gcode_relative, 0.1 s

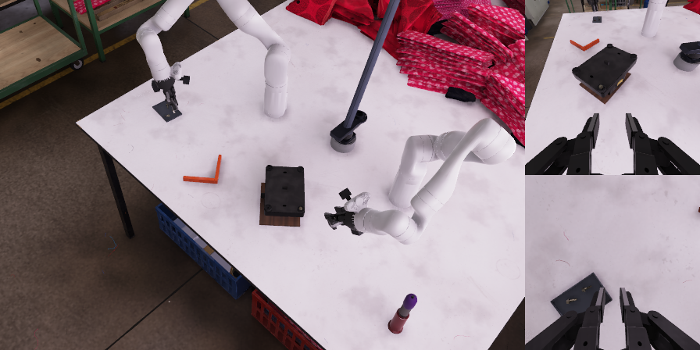R 402 -573 104, -12 18 -98, 65 76 7, 21. L 420 264 201, -13 -73 -67, -98 18 0, 37. Camera 1298 722 1573, -47 -42 -78, -69 72 3

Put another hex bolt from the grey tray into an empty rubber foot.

T1 G91 G1 X-0.7 Y-9.8 Z-7.3 A-1.0 B-1.2 C-0.4 S19.2
